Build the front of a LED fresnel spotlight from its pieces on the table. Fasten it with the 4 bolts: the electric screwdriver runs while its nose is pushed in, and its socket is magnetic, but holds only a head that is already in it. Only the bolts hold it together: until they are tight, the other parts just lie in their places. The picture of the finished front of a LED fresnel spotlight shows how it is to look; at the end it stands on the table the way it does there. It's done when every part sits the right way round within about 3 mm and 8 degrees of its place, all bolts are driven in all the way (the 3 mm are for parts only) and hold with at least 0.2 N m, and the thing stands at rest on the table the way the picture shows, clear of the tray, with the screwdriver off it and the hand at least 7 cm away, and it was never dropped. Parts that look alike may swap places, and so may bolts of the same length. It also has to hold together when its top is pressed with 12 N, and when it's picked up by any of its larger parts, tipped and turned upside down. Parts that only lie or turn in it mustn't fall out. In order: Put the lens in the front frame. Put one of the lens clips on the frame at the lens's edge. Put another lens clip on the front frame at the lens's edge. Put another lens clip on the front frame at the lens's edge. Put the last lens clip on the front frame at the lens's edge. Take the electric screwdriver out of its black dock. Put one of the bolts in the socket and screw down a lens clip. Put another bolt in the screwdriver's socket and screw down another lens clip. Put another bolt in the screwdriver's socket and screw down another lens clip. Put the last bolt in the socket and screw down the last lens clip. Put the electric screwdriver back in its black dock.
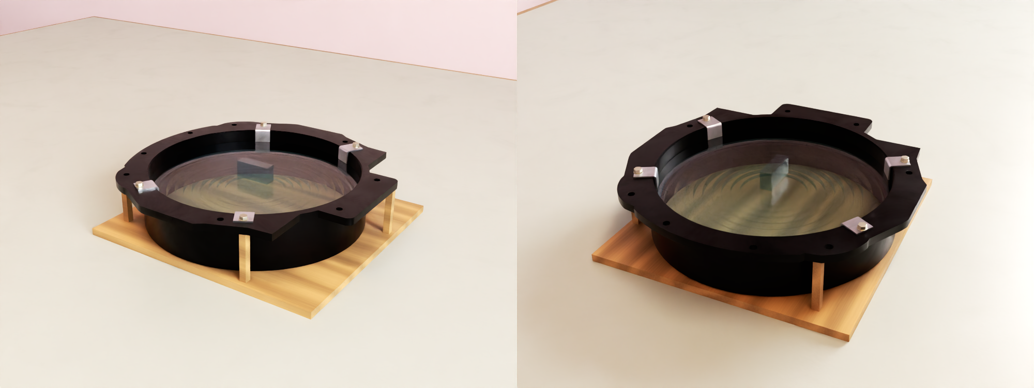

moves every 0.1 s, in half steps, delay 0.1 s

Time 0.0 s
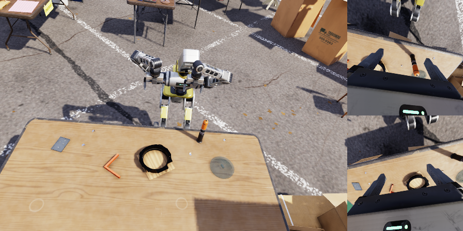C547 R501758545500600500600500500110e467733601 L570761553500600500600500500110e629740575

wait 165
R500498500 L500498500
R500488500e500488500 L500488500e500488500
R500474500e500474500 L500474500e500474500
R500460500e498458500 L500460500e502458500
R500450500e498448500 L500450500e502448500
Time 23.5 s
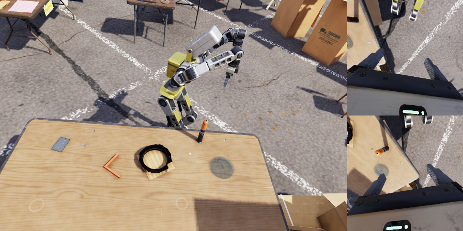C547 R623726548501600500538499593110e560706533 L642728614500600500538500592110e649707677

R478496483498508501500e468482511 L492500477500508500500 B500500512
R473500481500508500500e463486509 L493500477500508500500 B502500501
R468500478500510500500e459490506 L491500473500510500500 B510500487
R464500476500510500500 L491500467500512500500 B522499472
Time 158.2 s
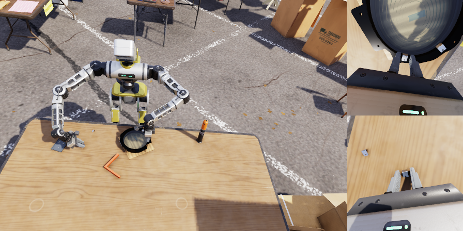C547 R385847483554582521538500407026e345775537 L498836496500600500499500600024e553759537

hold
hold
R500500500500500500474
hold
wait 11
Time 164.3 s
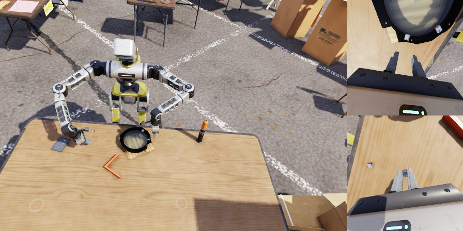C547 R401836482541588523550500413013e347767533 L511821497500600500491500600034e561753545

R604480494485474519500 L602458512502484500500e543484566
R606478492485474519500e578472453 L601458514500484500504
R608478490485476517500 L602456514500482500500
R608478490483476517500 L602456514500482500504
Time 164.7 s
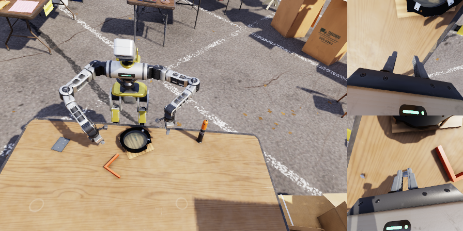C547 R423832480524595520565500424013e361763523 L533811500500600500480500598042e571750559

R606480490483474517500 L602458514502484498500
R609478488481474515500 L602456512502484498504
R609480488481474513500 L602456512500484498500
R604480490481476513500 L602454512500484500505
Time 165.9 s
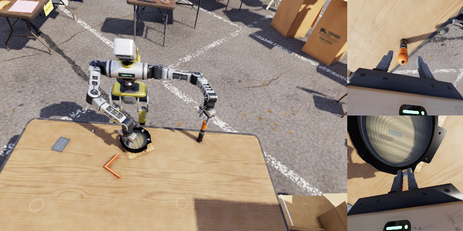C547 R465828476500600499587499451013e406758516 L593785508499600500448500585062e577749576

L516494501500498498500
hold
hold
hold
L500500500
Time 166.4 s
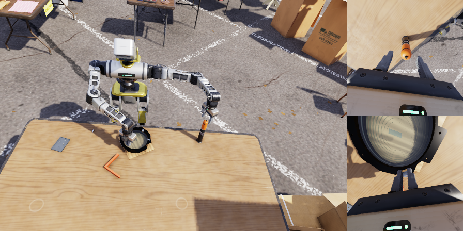C547 R465828476500600499587499451013e406758516 L596784508500600500446500584062e577748575

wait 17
R500508502
R498520502
R498528502
R500530500
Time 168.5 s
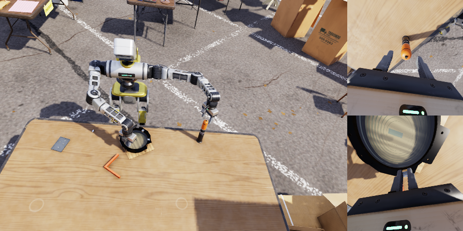C547 R464831476500600499587500451013e406759516 L596784508500600500446500584062e577748575

R500526500
R498518498
R498510496
hold
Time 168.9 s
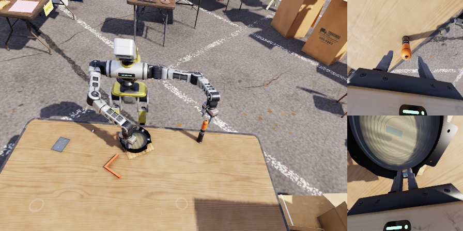C547 R464836476500600500587500451013e406762516 L596784508500600500447500584062e577748575

hold
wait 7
R500500500500502500515
R500500500500502500511
hold
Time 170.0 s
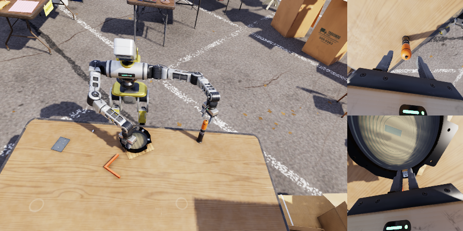C547 R464836476500600499587500450028e407763516 L596784508500600500446500584062e577748575

hold
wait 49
R500496500
R500486500
R494472504502500500500
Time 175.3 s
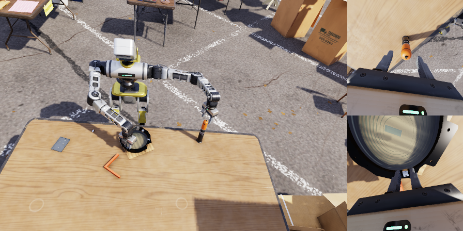C547 R464835476500600499587500450024e407762516 L596784508500600500447500584062e577748575

R476462511506504498500
R453464520508510494500
R427484533512516491500e402480496
R410504542516520489500 Le498494500
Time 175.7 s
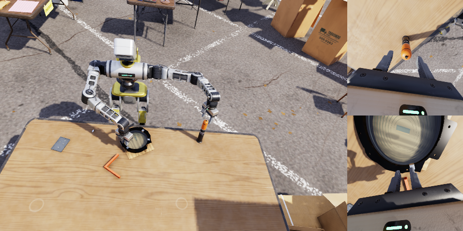C547 R457828479503600503584499446024e399758515 L596784508500600500447500584062e577748575

R404514546519522487500e381502515
R404516546519522487500 Le498506496
R404508544517522487500e387504533
R402514546519522487504 Le498510496
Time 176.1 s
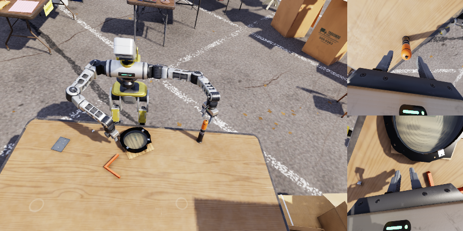C547 R440830487513598513576499435024e374758518 L596783508500600500447500585062e577746575

R406506542517522485500 L500496498500500500500
R406512544517522483497
R406514542515522483500
R406512540515522483500
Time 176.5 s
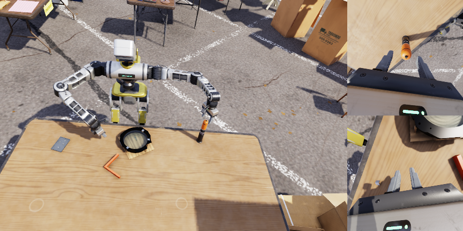C547 R417833498528593522562500422025e351761529 L596784508500600500446500584062e577747575

R406512540513520483500e425506577
R406512540513520485500
R410510538511520484500
R420512535509520484500
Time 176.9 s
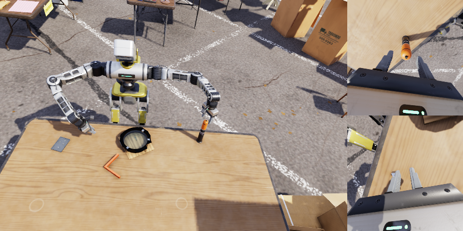C547 R400835505542588524551500414025e335763545 L596784508500600500446500584062e577748575

R445520530507516486500
R471524523506510492500
R493522514
R504514508
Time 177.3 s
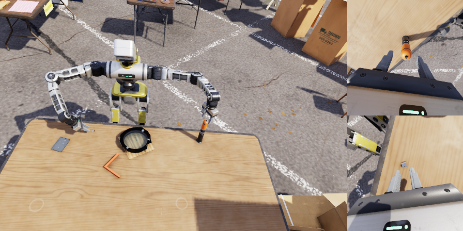C547 R387839512553582523540500408025e328765557 L596784508500600500446500584062e577748575

R506508504
hold
hold
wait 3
R500500498500500498500
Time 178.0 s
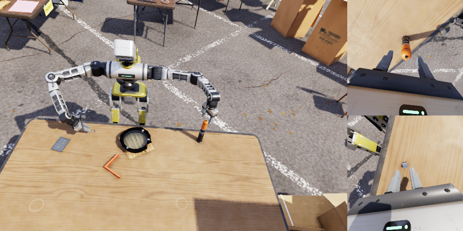C547 R388841513553582524540501409025e328765557 L596784508500600500446500584062e577748575

hold
R500500500
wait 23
R502502502
R508506504498498500500
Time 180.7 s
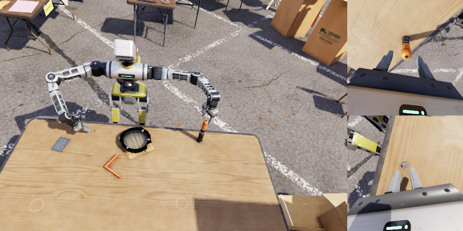C547 R388841513553581524540500409025e328765557 L596784508500600500446500584062e577748575

R516512507498494500500
R524516507500492500500
R526518509500494500500
R520518509
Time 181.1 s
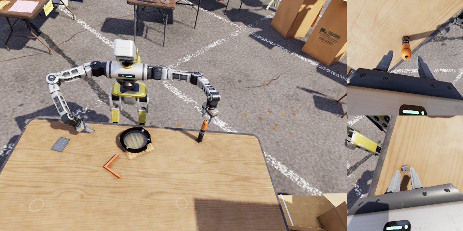C547 R392844514552581525544500410025e329766556 L596784508500600500446500584062e577748575

R514518507
R510516504
R506510502
R504504502
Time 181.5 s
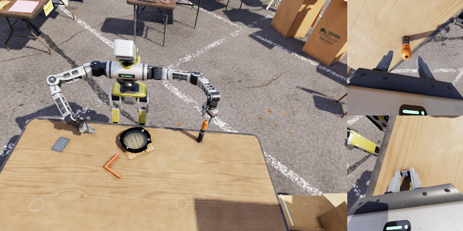C547 R395847516552581525545499411025e330768554 L596784508500600500446500584062e577748575

hold
hold
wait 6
R500500500500500500475
hold
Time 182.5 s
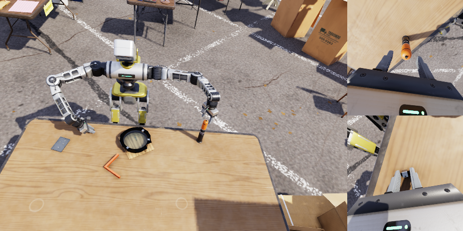C547 R395847516552581525545499410025e330768554 L596784508500600500446500584062e577748575

hold
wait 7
R500498500
R498488500
R502474500
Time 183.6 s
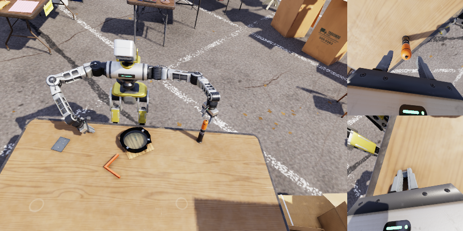C547 R395847516552581526545500410013e330768554 L596784508500600500446500584062e577748575

R516456495498502504500
R537446485496508510500
R565454477493514518500
R587470470491518524500e535478439
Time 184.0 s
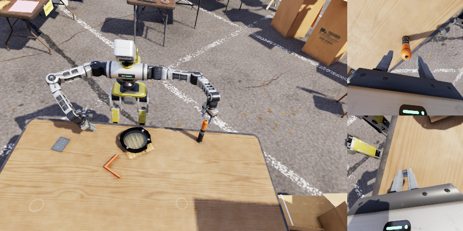C547 R398839514550584523542499409013e329765554 L596784508500600500446500584062e577748575

R595478468489522526500 Le500500500
R595478466489522528500e565474419
R597474468491522528500
R597476468493524528500
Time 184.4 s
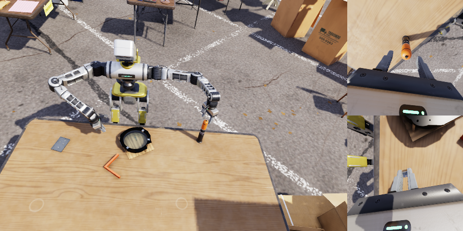C547 R420833507534594509528499404013e340760539 L596783508500600500446500584062e577748575

R595474468495524528500
R593476468495522528500
R591476468495520528500
R587478472497520526500
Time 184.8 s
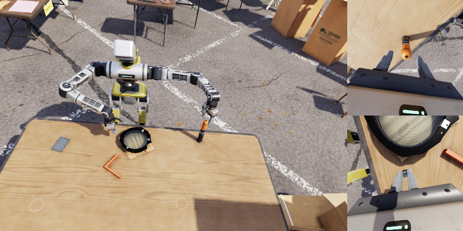C547 R438828501517599502513500401013e363754522 L596784508500600500446500584062e577748575

R571490479499516520500
R549504484499512514500
R522514491
R506518496
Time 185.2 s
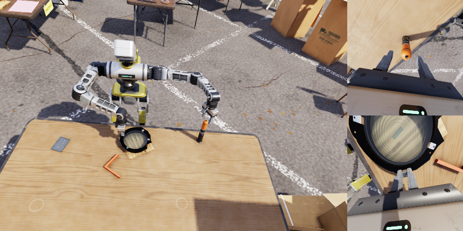C547 R454826496500600500501500400013e385752516 L596784508500600500446500584062e577748575

R500512500
hold
hold
hold
hold
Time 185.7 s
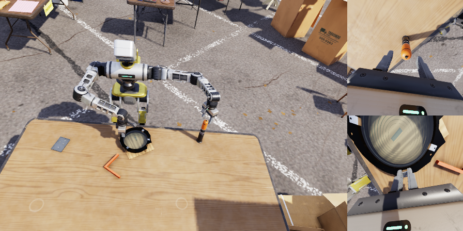C547 R454828496501600500501500400013e387753516 L596784508500600500446500584062e577748575

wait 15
R500504500
R498516500
R498526500500502502500e508506498
R498530498
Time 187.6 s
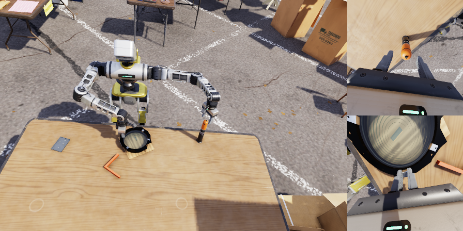C547 R453830496501600500501500400013e387754516 L596784508500600500446500584062e577748575

R498528498
R496522500
R496512500
hold
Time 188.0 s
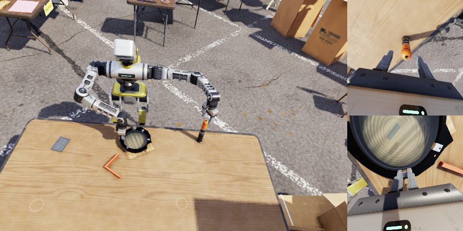C547 R453835495500600500500500400013e388756515 L596784508500600500446500584062e577747575

hold
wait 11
R500500502500500500514
R500500502500500500511
R500500500
